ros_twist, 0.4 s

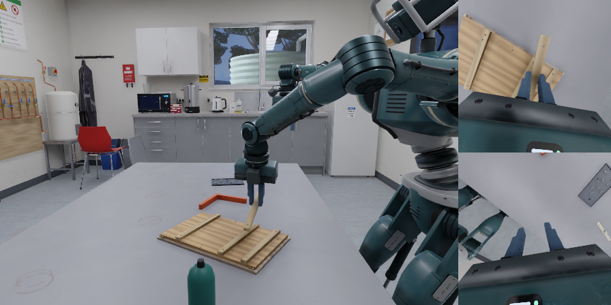R 389 -253 278, 1 1 -100, 82 -57 0, 40. L 516 121 110, -1 -22 -98, -97 22 -4, 15. Base. Camera 538 922 404, 6 -98 -19, -100 -6 -1

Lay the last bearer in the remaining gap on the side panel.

right_twist: {linear: {x: 0.000, y: 0.000, z: 0.000}, angular: {x: 0.00, y: 0.00, z: 0.00}}
right_gripper: {position: 0.040}
left_twist: {linear: {x: 0.040, y: 0.040, z: -0.017}, angular: {x: 0.46, y: -0.08, z: -0.62}}
left_gripper: {position: 0.000}
cmd_vel: {linear: {x: 0.000, y: 0.000}, angular: {z: 0.000}}
